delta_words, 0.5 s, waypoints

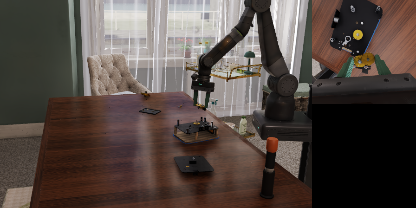R 236 502 1761, -8 99 -13, -82 1 57, 53. Base. Camera 1403, 0 27 96, 100 -1 0

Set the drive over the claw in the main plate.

R right 8 down 31 near 74 tipnear 1 cw 19 tipright 4 close 10
